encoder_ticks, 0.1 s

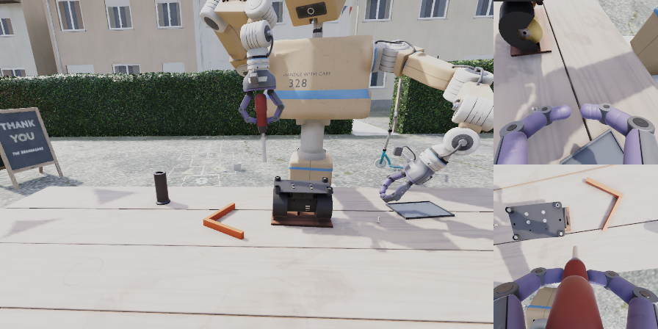R joints 121 11 -118 86 -67 32 -105, 432 -137 262, 0 6 -100, 0 -100 -6, 23, tips 0 -21 130, 0 19 130. L joints 65 36 -79 61 -71 26 108, 398 207 55, -17 -64 -75, -99 10 14, 10, tips 0 14 130, 0 -13 130. Torso joints 511. Base. Camera 1175 14 366, -93 -25 -28, -25 97 -2
3429,2171,710,3029,1291,2410,857,23,0,-21,130,0,19,130,2784,2460,1154,2737,1239,2339,3273,10,0,14,130,0,-13,130,511,0,0,2048

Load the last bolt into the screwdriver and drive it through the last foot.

3408,2281,745,3115,1341,2371,868,8,0,-7,123,0,-3,116,2804,2441,1168,2791,1232,2223,3377,0,0,4,124,0,2,121,511,0,0,2048
